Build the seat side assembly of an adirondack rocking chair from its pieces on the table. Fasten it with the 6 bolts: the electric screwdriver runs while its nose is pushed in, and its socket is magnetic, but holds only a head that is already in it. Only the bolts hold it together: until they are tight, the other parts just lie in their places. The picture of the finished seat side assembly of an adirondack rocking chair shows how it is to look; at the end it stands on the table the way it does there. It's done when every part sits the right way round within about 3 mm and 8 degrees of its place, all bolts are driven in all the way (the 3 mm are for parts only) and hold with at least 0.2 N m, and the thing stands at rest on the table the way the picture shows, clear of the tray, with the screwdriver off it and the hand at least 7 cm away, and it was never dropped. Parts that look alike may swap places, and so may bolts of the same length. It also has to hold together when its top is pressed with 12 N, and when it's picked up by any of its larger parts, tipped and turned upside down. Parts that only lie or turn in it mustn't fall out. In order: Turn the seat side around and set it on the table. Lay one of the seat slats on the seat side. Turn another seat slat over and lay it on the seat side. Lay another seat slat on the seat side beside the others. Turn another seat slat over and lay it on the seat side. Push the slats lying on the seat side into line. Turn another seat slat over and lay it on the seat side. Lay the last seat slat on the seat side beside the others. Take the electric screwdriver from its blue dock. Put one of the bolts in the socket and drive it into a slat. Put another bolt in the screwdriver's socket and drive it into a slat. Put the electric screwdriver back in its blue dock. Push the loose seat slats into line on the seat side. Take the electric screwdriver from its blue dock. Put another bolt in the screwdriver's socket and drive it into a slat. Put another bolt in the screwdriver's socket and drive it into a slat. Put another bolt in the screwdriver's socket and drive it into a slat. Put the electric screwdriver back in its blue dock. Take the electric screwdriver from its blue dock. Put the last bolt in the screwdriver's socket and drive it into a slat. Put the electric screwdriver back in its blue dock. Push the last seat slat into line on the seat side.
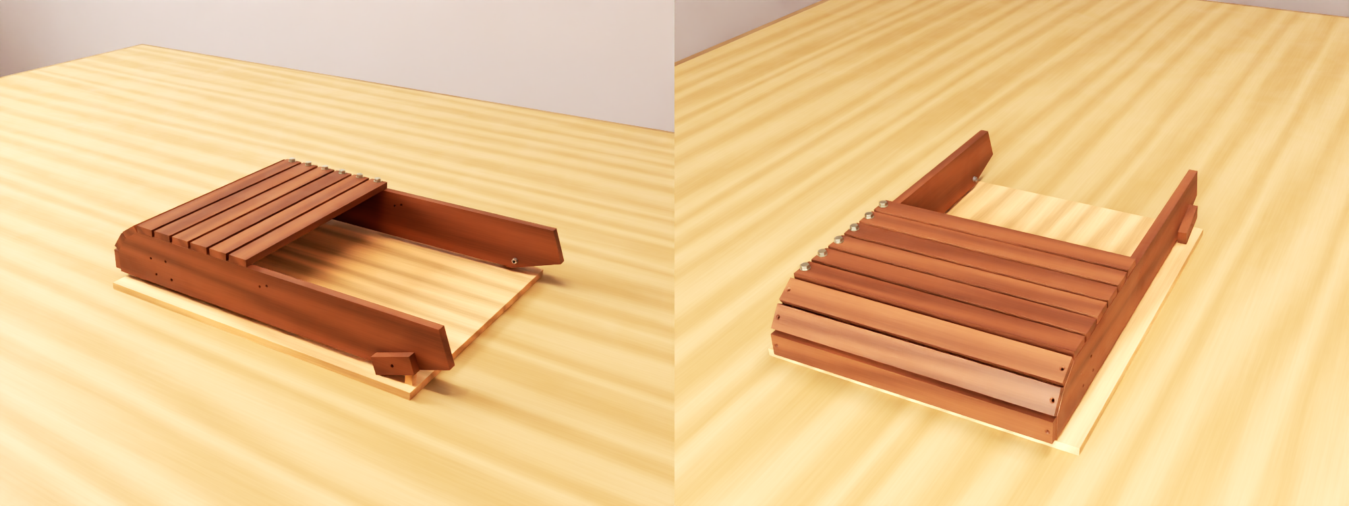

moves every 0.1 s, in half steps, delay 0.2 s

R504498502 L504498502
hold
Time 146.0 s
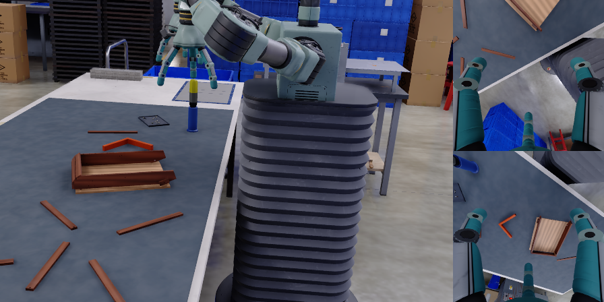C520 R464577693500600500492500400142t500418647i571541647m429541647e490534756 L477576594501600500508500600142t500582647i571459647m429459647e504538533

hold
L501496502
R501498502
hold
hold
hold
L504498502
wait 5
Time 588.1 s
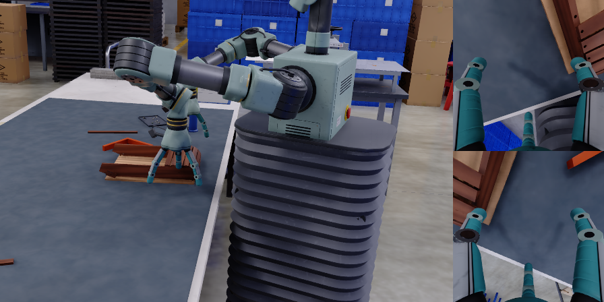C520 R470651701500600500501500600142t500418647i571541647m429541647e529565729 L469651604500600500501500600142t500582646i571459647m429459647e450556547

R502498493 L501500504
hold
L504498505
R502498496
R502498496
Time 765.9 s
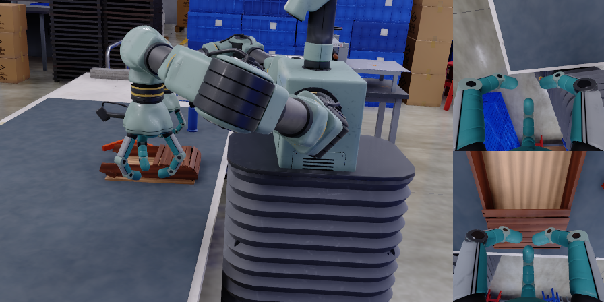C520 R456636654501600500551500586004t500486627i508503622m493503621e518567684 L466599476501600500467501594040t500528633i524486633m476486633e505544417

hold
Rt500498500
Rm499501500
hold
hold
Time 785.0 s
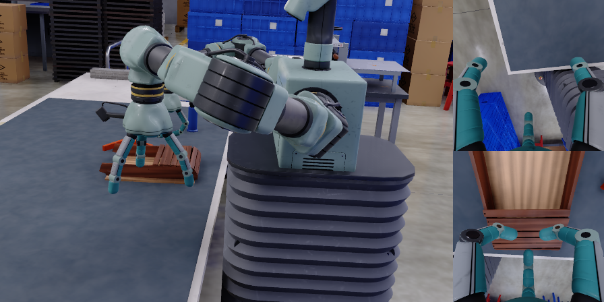C520 R456636654499600499551501586040t500472633i524514632m476514633e519567685 L466599476501600500467501594142t500582647i571459646m429459646e505544417

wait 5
R503496497 L503498500t500497499i496502500m504502500
R505490493 L500498510500498500500t500495499i495503500m505503500
R510482487 L498498523500496500500t500492500i493504500m507504500
R517466473 L494496546500492500500t500490500
R524452457502500499500 L487496570500488500500t500493500i493504500m507504500
R528434439 L483494596500482500500t500492500i490505500m510506500
R532418425 L476498617500478500500t500493500i493504500m511506500
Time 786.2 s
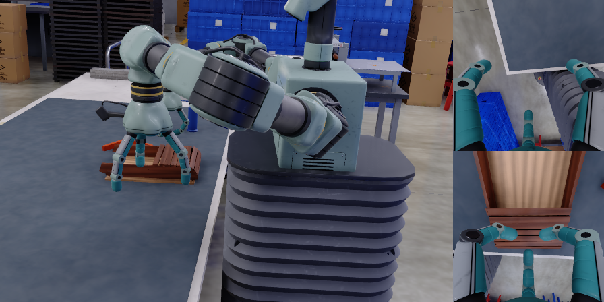C520 R457633652499600500551501586040t500472633i524514632m476514633e520566685 L465599480501600499465501594129t500572647i563464646m437464647e500542421

R533408417 L474496629501476502500t500493500i489506500m510506500
R535402413 L471496636501476502500t500494500i493504500
R536400414 L474494637501476502500t500494500i489506500m510506500
R539400414 L477492637501476502500t500493500i489506500m507504500
R538408423 L476488635501474502500t500492500i489506500m511506500
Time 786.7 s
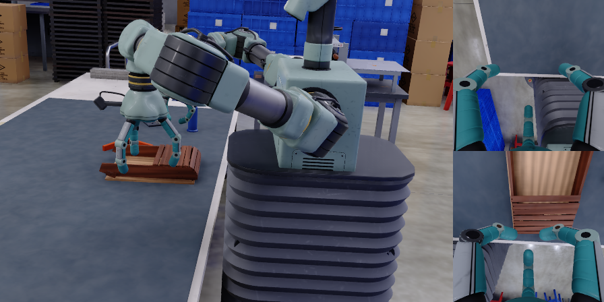C520 R463617637499600500551500586040t500472633i524514632m476514633e516559682 L460599503501600499451501587102t500562647i550471646m450471647e483538440

R534420431 L474486637503474500500t500492500i490506500m511506500e442484629
R528438446 L474486637502474499500t500492500i491506500m510506500
R521456460 L477486640502476499500t500492500i496503500m504503500
R514474476 L482488640501476502500t500489500i496502500m504502500
L484488642501476502500t500498500i497502500m503502500
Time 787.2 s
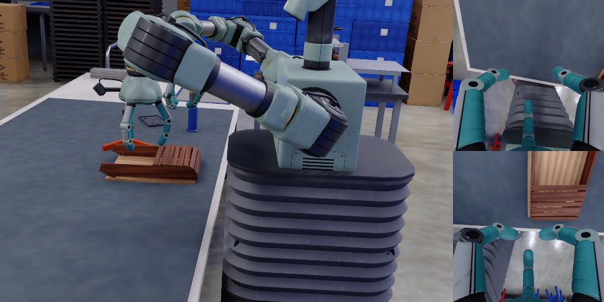C520 R469601624500600500551500586040t500472633i524514632m476514633e512551678 L454597530501600499437502578072t500550647i536479647m464479647e471534466

L482490640501476502500t500489498i484509496m517509496
L480492640501474502500t500479494i472516488m528516488
L477494637501474502500t500473492i470517485m530517485
L479494636501474502500t500502502i511494503m489494503
L479492633501476502500
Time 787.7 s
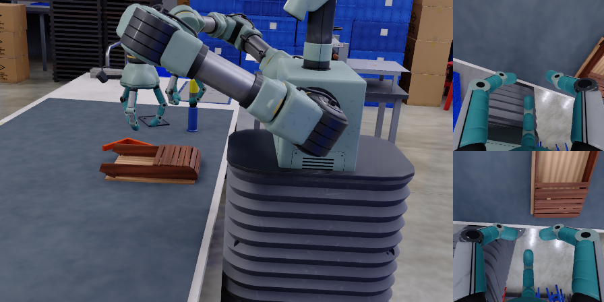C520 R470599622500600500551500586040t500472633i524514632m476514633e511550677 L449595558501600499425502566029t500530643i516491641m484491641e467534494

L479488630501476502500i524486510m476486510
L479488620501478502500
L479490607501480502500t500502500
L483494584501484502500
L487498560
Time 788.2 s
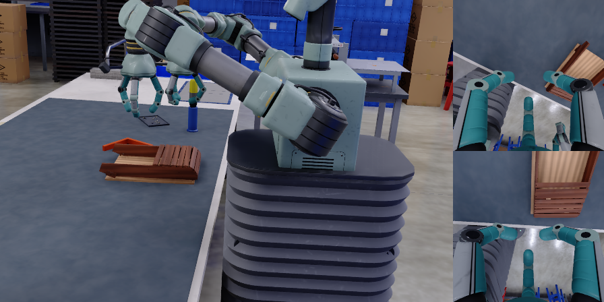C520 R470599622500600500551500586040t500472633i524514632m476514633e511550677 L444594584502600499415502553058t500537647i532482647m468482647e472537522

L494498533501494502500
hold
hold
hold
hold
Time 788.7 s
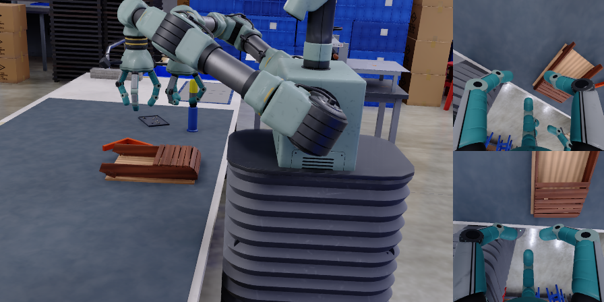C520 R470599622500600500551500586040t500472633i524514632m476514633e511550677 L442594595501600499412502547059t500538647i532481647m468481647e475540533

hold
hold
L503498497
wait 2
B500498500
B500493499
B500486497
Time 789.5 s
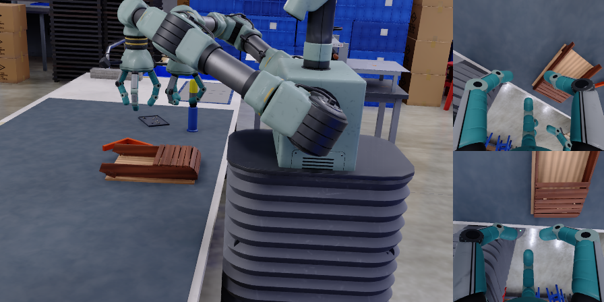C520 R470599622500600500551500586040t500472633i524514632m476514633e511550678 L442594595501600500412501547059t500538647i532481647m468481647e475540534

B501480495
B501474494
B501469493
B500463492
B501458491
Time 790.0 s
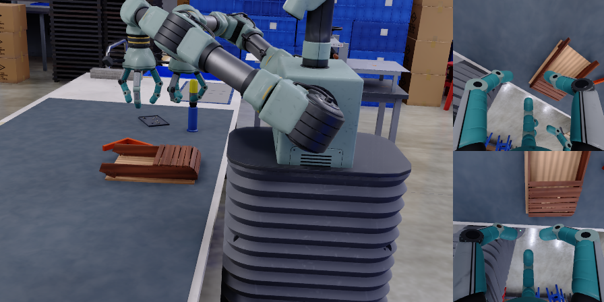C520 R471599632500600500552500585040t500472633i524514632m476514633e514550689 L442594605501600500413501548059t500538647i532481647m468481647e476540546

B501453490
B501449489
B501445488
B501442487
B501439487
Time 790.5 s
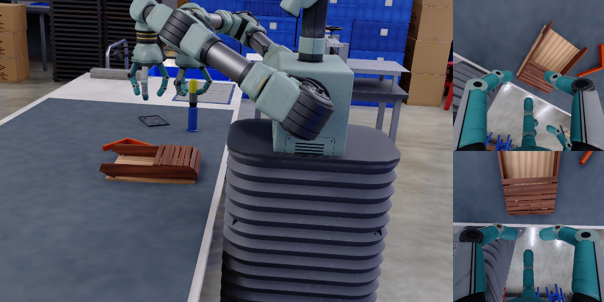C520 R475599657500600500555500584040t500472633i524514632m476514633e519550714 L445594632501600500414501551059t500538647i532481647m468481647e476540572

B501436486
B501433486
B501432485
B501431485
B501431485
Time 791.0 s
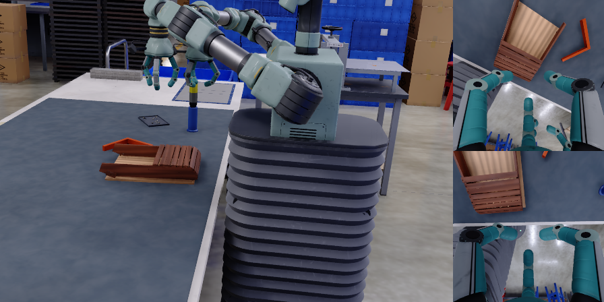C520 R481599692500600500559500581040t500472633i524514632m476514633e528550748 L450594668501600499417501555059t500538647i532481647m468481647e478540608

B501431485
B501432485
B501433485
B501435486
B501437487
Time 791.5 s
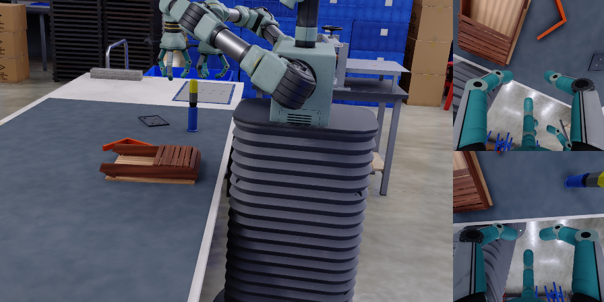C520 R490599731500600500563500578040t500472633i524514632m476514633e540550783 L458594708501600499420501560059t500538647i532481647m468481647e482540646

R502496496 B501440487
B501443487
B501447488
B500451490
B500456491
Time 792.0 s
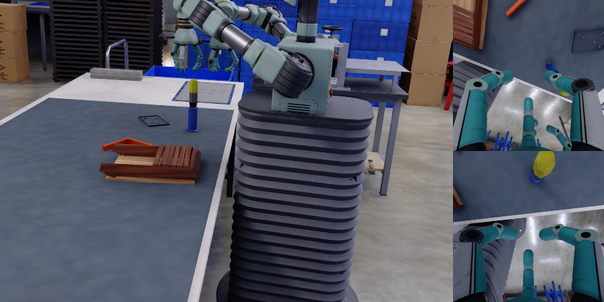C520 R499599764500600500566500575040t500472633i524514632m476514633e551550813 L466594743501600499423501563059t500538647i532481647m468481647e488540679

B501461492
B501467492
B501472494
B500478495
B500484497
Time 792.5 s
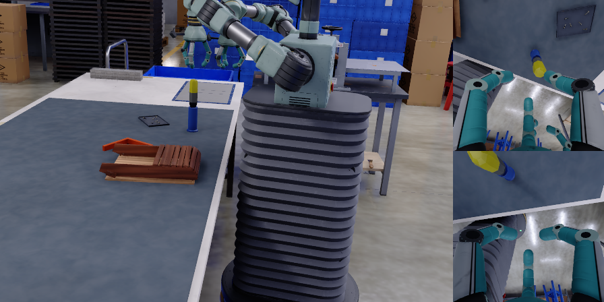C520 R506599786500600500568500573040t500472633i524514632m476514633e559549832 L472594766501600499425501566059t500538647i532481647m468481647e492540699

B500490498
hold
hold
hold
hold
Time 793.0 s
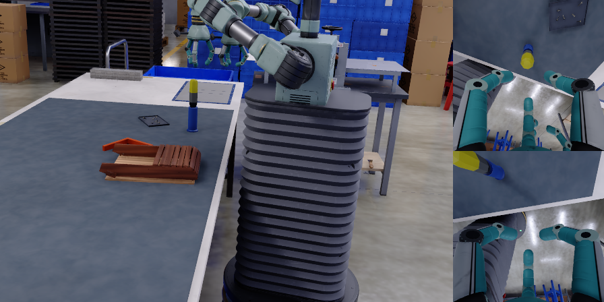C520 R509599792500600500569500572040t500472633i524514632m476514633e561549837 L475594773501600499425501566059t500538647i532481647m468481647e493540704

hold
hold
hold
hold
hold
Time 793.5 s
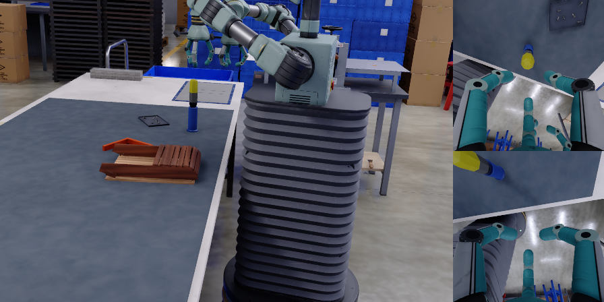C520 R509599792500600500569500572040t500472633i524514632m476514633e561550837 L475594773501600499425501566059t500538647i532481647m468481647e493540705

hold
hold
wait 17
L502500496
L499510493
L495524491
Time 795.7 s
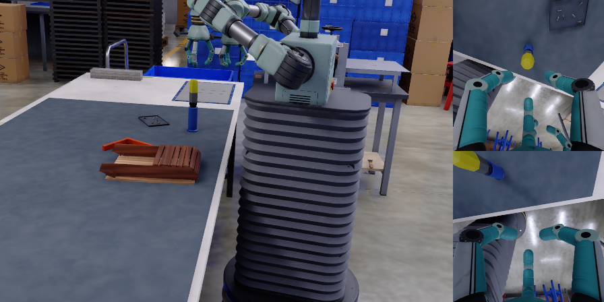C520 R508599792500600500569500572040t500472633i524514632m476514633e561550837 L474594772501600499425501566059t500538647i532481647m468481647e493540705

L487544487
L483562485
L483578485
L488586489
L495590491
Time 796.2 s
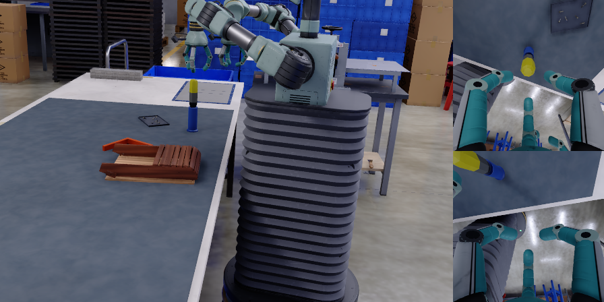C520 R508599792500600500569500572040t500472633i524514632m476514633e561550837 L472603771501600499425501566059t500538647i532481647m468481647e489545703

L501590494
L505590496
L504586499
L504576499
L502564499
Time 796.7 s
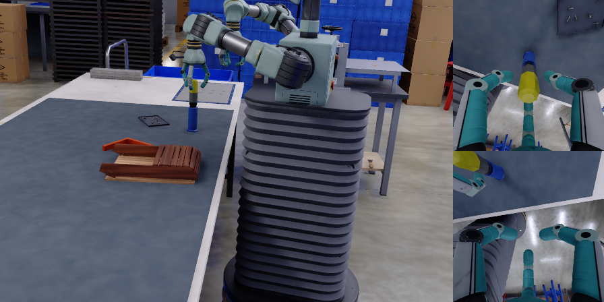C520 R508599792500600500569500572040t500472633i524514632m476514633e561550837 L471621770501600499425501566059t500538647i532481647m468481647e484555702

L503554497
L503544495
L503534495
L501524494
hold
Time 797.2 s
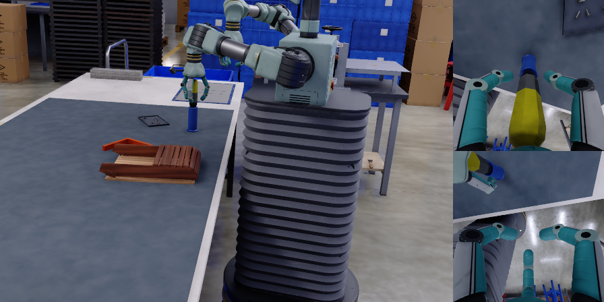C520 R508599792500600500569500572040t500472633i524514632m476514633e561550837 L471632770501600499425501566059t500538647i532481647m468481647e483562702

L500504497
hold
Lt500495500i496503500m505503500
Lt500488500i490506500m511506500
Lt500488500i490506500m511506500
Lt500487500i489506500m511506500
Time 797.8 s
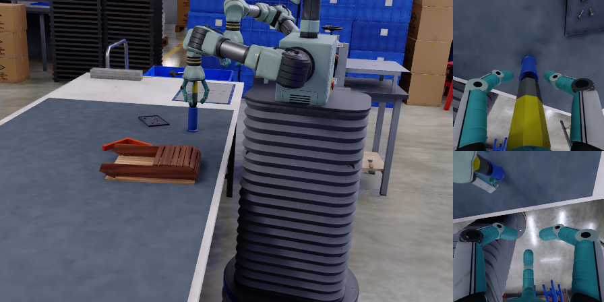C520 R508599792500600500569500572040t500472633i524514632m476514633e561550837 L471634770501600499425501566055t500536647i531482647m469482647e483563702

Lt500495499i494503498m506504498
Lt500486494i482510491m518511491
Lt500483492i479512488m522513488
Lt500482491i478513488m523513487
Lt500479490i475515485m526515484
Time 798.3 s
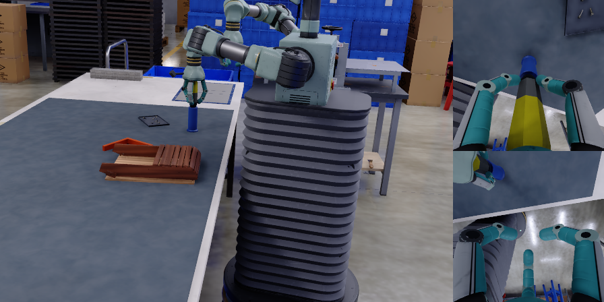C520 R508599792500600500569500572040t500472633i524514632m476514633e561550837 L471634770501600499425501566028t500522646i519488645m481489646e483563702

Lt500479489m526515483
hold
Lt500479490m525515484
hold
Lt500480490
hold
hold
hold
Li476515485
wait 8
Lt500479490i476516485m526516484
L502494496t500473484i468520477m533520475
L502488496t500472484i468521476m533521474
L503474497
L502456499
L502430499
L500412500i468520476m533520475
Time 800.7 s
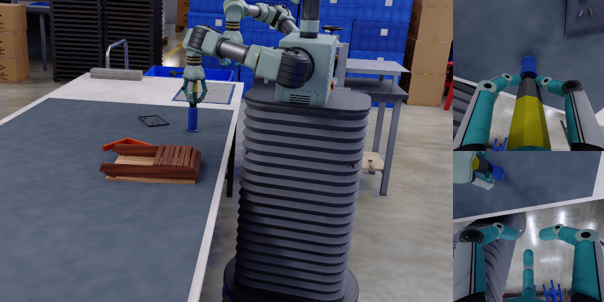C520 R508599792500600500569500572040t500472633i524514632m476514633e561550837 L471632771501600499425501566027t500522646i519489645m482489646e483562702

L502400499
L502394496
L505390493
L507388492m532521475
L505394493i468520477
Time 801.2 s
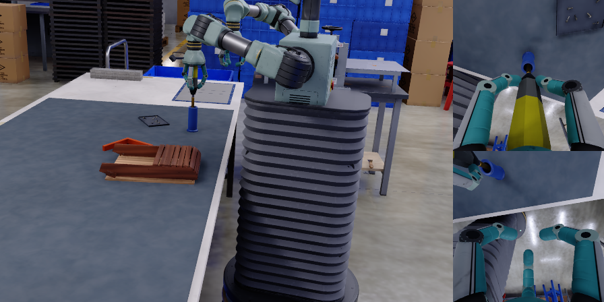C520 R508599792500600500569500572040t500472633i524514632m476514633e561550837 L471614771501600499425501566027t500522646i519489645m482489646e486551702

L505404496
L503424497
L502442496
L502462496
hold
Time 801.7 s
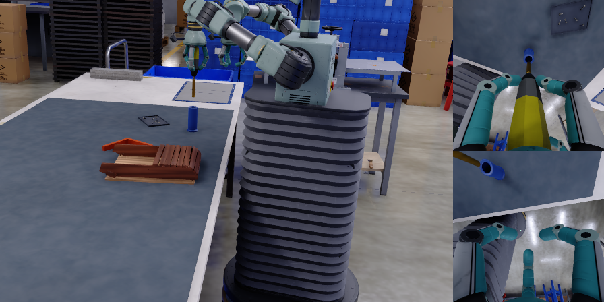C520 R508599792500600500569500572040t500472633i524514632m476514633e561550837 L471597771501600499425501566027t500522646i519489645m482489646e491542703

hold
hold
Lt500473484
Li469520477
hold
hold
Lt500472484i468520477
hold
hold
hold
hold
hold
hold
hold
Li469520477m531521475
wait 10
Lm531522475
hold
hold
hold
hold
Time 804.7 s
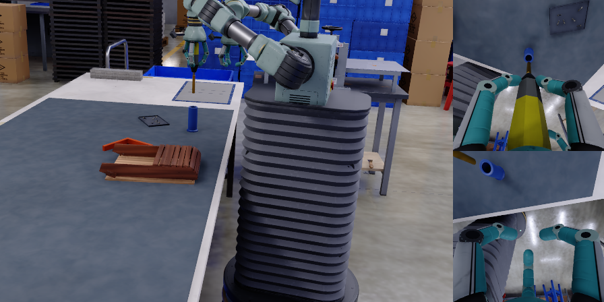C520 R508599792500600500569500572040t500472633i524514632m476514633e561550837 L471595771501600499425501566027t500522646i519489645m481489646e492540703

hold
hold
hold
hold
hold
hold
hold
hold
Li469521477
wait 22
Li470521477
hold
hold
R502498499t500506500i496498500m504498500 L502494493
R498506507500498500500t500513500i490494500m510494500 L502490483504502499500
R492516519500496500500m510494500 L500484469510504497500
R482536541500492500500t500502498i497498498m504498498 L498474447518508493500
R471552560500488500500t500507495i489494492m511494492 L498462424526512491500
R463570579501484502500t500513491i482490486m518490485 L499454403534516488500
R459580592501482502500t500517490i479488484m521488483 L501448386541520487500
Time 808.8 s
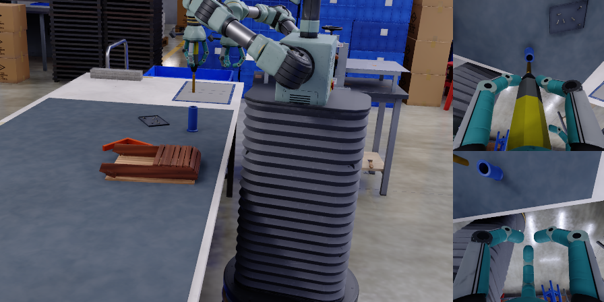C520 R507603796500600500567500574020t500482632i516509631m485509632e562552838 L471593766503600505427499568027t500522646i519489645m481489646e485538692

R456586605501482502500i486491490m514492490 L505446375544522488500
R454588612501482502500t500494505i507504507m493504507 L505446373545522489500e438536306
R455588613501480502500t500493506i507504507 L505450383541518490500
R457588612501480502500m493505506 L505458401536516491500
R456586611501480502500 L502468426528512493500
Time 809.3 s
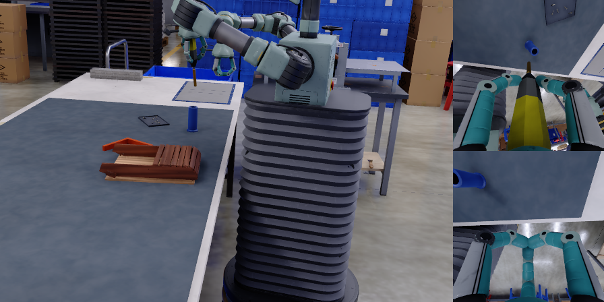C520 R498619815500600499558500581002t500490628i507504628m492504628e564561840 L471584745512594531436484575027t500522646i519489645m482489646e471540654

R454582609501480502500 L501476448520508496500
R454574602501482502500 L500482469512506498500
R458564588501484502500
R468548565501488502500
R476532543
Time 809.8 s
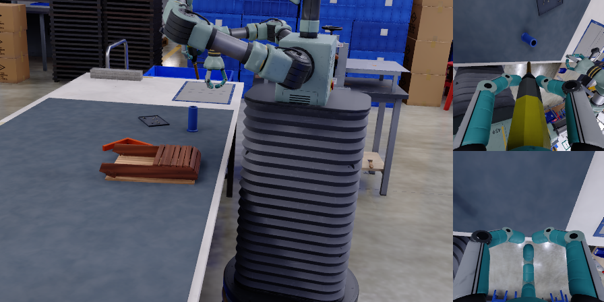C520 R488636837501600499547500588015t500485632i513507633m487508633e557567839 L471579733518587545440473575027t500522646i519489645m482489646e469545639

R486516521503494500500 Lm531522476
hold
R500498500 Li470521478
R502496499501500502500
hold
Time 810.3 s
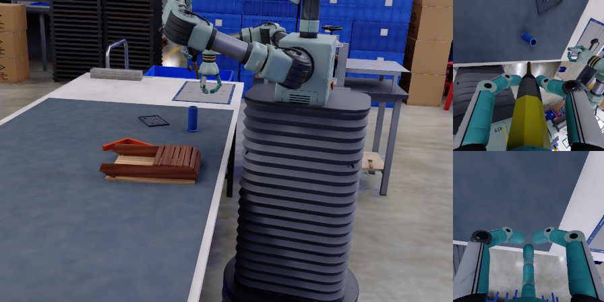C520 R484642844501600500542500591015t500485632i513507633m487508633e553569838 L471578733518587545441473576027t500522646i519489645m482489646e469545639

Lm530522476
hold
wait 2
B500500501
B501500510
B503500527
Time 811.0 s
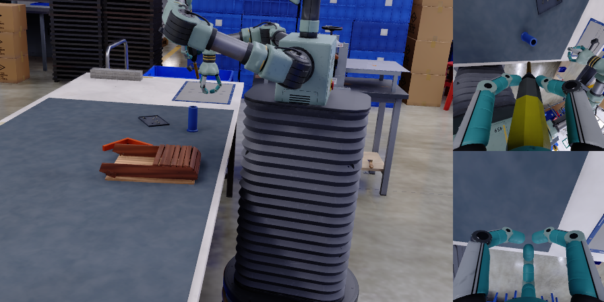C520 R484642844500600500542500591015t500485632i513507633m487508633e554569838 L471578733518587545440473576027t500522646i519489645m482489646e469545639

B505500545
B506500559
B507500568
B507500573
B507499571
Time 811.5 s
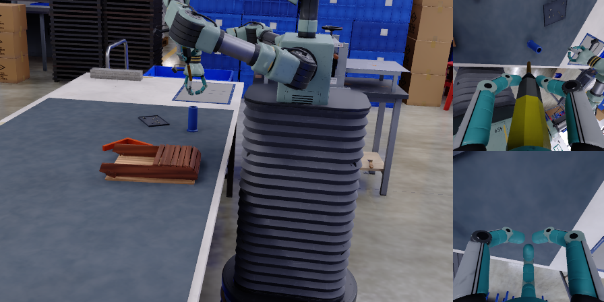C520 R460642828500600500527500596015t500485632i513507633m487508633e529569833 L464578716511587547429473566027t500522646i519490645m482489646e477545623

B506499563
B505500551
B503500535
hold
hold
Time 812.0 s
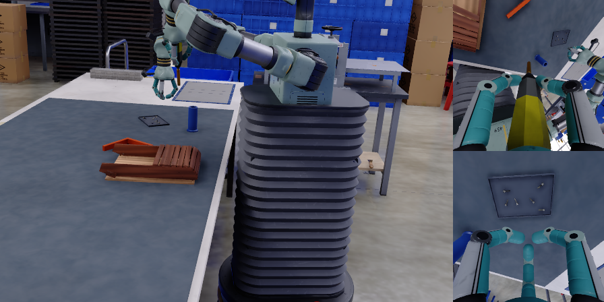C520 R434642803500600500508500600015t500485632i513507633m487508633e501569821 L460578694501587549418473550027t500522646i519489645m482489646e491545605

hold
L503496500
hold
R502496496
hold
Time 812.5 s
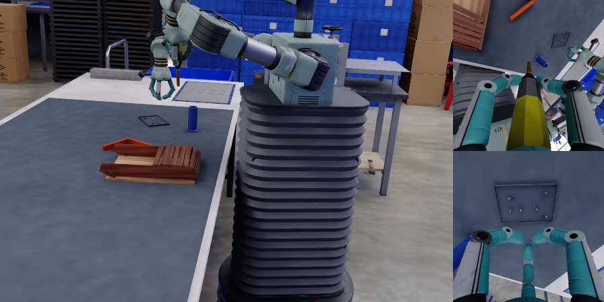C520 R433642802500600500507500600015t500485632i513507633m487508633e500569821 L460578694501587549418473550027t500522646i519489645m482489646e491545605

hold
hold
hold
hold
hold
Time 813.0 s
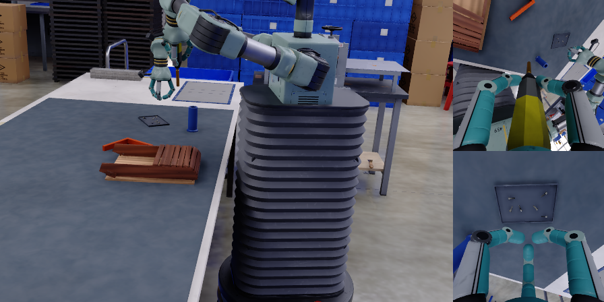C520 R433642802500600500507500600015t500485632i513507633m487508633e500569821 L460578694501587549418473550027t500522646i519489645m482490646e491545605

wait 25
Lm529523476
hold
hold
hold
Lm530522476
hold
hold
hold
hold
hold
hold
hold
hold
hold
hold
hold
hold
hold
hold
hold
hold
Li471521479
hold
hold
hold
hold
hold
hold
Lm529522477
hold
hold
hold
hold
hold
hold
hold
hold
hold
hold
R502498499500506500500
R499500498500514500500
R497502500500532500500
R494506499500554500500
R492508499501576502500
R490512498501596502500
